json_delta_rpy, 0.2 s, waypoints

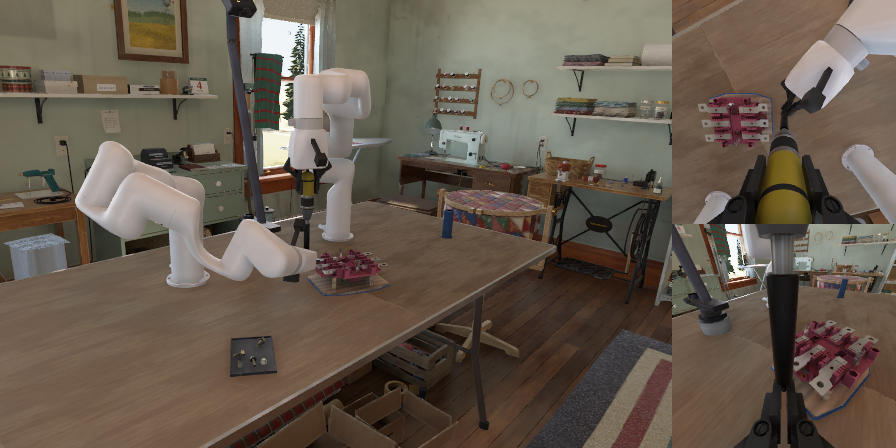R 389 -161 877, -48 82 -32, 86 50 -1, 5. L 379 -143 1084, -1 2 -100, -39 -92 -1, 35. Camera 1310 -1024 1345, -66 70 -28, 72 69 3

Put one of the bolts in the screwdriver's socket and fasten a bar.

{"right": {"position": {"x": 0.2, "y": -0.1, "z": 0.8}, "rotation": {"roll": 0.2, "pitch": 0.1, "yaw": 0.0}, "grip": 0.22}, "left": {"position": {"x": -0.2, "y": -0.1, "z": 0.0}, "rotation": {"roll": 0.0, "pitch": 0.1, "yaw": 0.0}, "grip": 0.23}}
